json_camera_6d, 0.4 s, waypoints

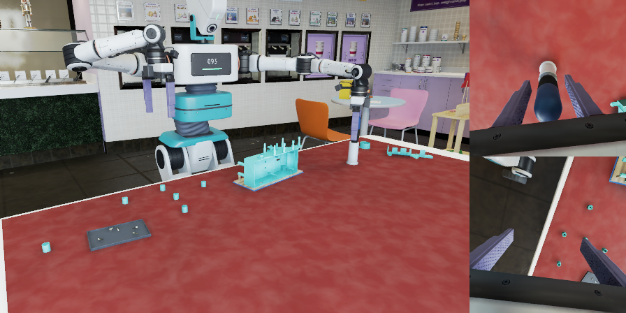R -265 -159 1196, 0 96 29, 71 21 -68, 128. L 502 -88 1413, 1 96 30, 43 -27 86, 64. Base. Camera 462, -1 -95 -30
{"right": {"position": [-0.265, -0.159, 1.196], "rotation": [0.708, -0.210, 0.675, 0.706, 0.207, -0.677], "gripper": 0.128}, "left": {"position": [0.502, -0.088, 1.413], "rotation": [-0.904, -0.121, 0.409, 0.427, -0.271, 0.863], "gripper": 0.064}, "base": [0.000, 0.000, 0.000]}

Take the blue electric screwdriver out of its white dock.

{"right": {"position": [-0.265, -0.159, 1.196], "rotation": [0.708, -0.210, 0.675, 0.707, 0.207, -0.677], "gripper": 0.128}, "left": {"position": [0.502, -0.088, 1.413], "rotation": [-0.904, -0.120, 0.410, 0.427, -0.270, 0.863], "gripper": 0.024}, "base": [0.000, 0.000, 0.000]}
